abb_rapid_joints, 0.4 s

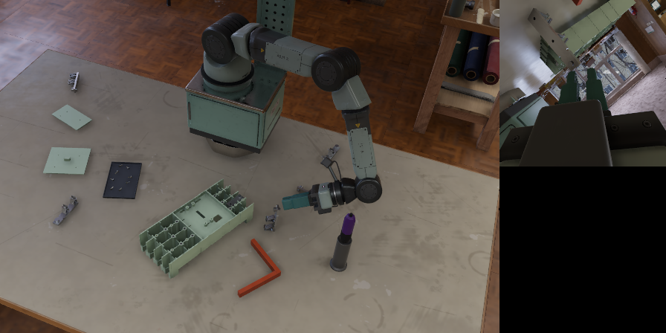R joints -75 74 -14 77 -32 87 5, 304 283 119, 35 -87 -33, 84 14 52, 14. Camera 1345 531 1347, -66 -23 -72, -37 93 4
MoveAbsJ [-74.6,73.6,-14.0,77.0,-31.6,87.1,5.2], vmax, fine, tool0;
g_MoveTo 14.1;

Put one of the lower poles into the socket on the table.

MoveAbsJ [-84.6,86.4,-25.7,70.4,-29.5,92.8,39.5], vmax, fine, tool0;
